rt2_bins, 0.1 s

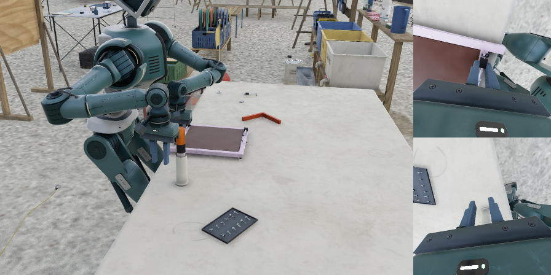R 270 -491 152, 0 0 -100, -98 18 0, 29. L 228 -99 47, 0 0 -100, -100 1 0, 14. Base. Camera 602 -1593 738, -15 90 -41, 99 17 1

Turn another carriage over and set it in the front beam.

0 128 128 128 128 128 128 189 129 128 127 128 128 128 255 128 128 128
